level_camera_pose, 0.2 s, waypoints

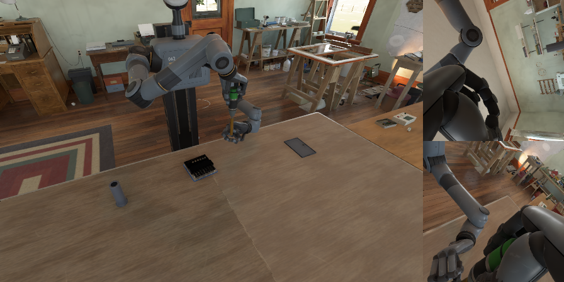R 82 369 767, -1 100 3, 71 -1 70, 25, tips 17 18 124, 24 58 125, 6 61 124, -14 43 56. L 78 571 758, -19 6 -98, 83 54 -13, 0, tips 17 -38 107, 24 -51 109, 6 -44 69, -13 -41 61. Base. Camera 722, -1 60 80, 100 2 0
R520592442499600503571499570025t500500500i500500500m500500500r500500500 L520643439481506402583554487000t500500500i500500500m500500500r500500500 B500500500

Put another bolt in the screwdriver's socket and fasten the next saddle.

R520592442499600503571499570011t502529492i500491497m500482491 L519643440481506402583554487000t501497499i500502498m500500501
